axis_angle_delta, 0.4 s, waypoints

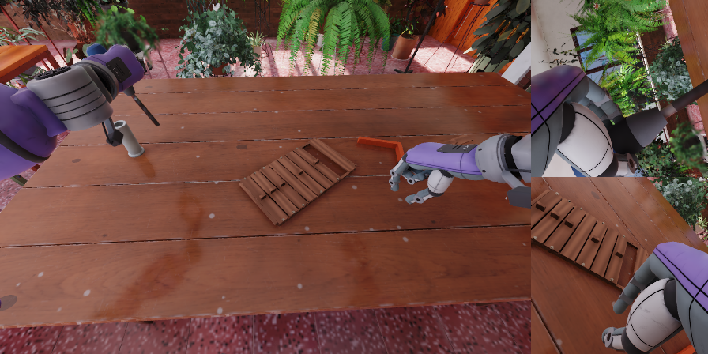R 483 -197 133, 0 0 -100, 71 71 1, 9, tips 15 30 124, 15 64 125, 7 44 74, -10 40 66. L 571 453 261, 46 84 -29, -89 44 -14, 30, tips 16 -26 124, 21 -71 125, 5 -71 125, -12 -71 122. Base. Head 13 50. Camera 182 17 471, 63 14 -77, 22 -97 0

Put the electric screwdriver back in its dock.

right position: 0.0 0.0 0.0; rotation: 0.12 -0.17 0.98 0.3; gripper: 0.9; thumb: 0.0 0.1 0.0; index: 0.0 -0.1 0.0; middle: 0.0 0.0 0.0; ring: 0.0 0.0 0.0
left position: 0.6 6.7 2.0; rotation: 0.92 -0.24 -0.31 16.7; gripper: 1.5; thumb: 0.1 -2.6 -0.9; index: 0.0 1.5 -0.4; middle: 0.0 0.8 -0.2; ring: 0.0 0.3 -0.2
base: 0.0 0.0 0.0
head: -0.2 0.0
